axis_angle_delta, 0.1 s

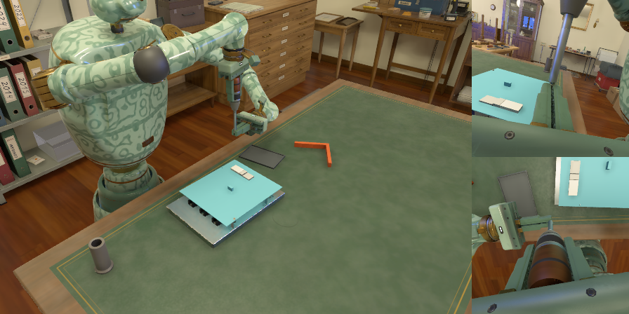R 449 129 278, 1 0 -100, 1 -100 0, 38. L 449 137 135, -7 -99 7, -100 7 0, 2. Base. Camera 1011 -790 775, -43 70 -57, 86 52 -1

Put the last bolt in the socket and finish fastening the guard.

right position: 0.0 0.0 0.1; gripper: 2.8
left position: 0.0 -0.1 0.2; rotation: -0.67 -0.74 0.06 0.1; gripper: 0.0
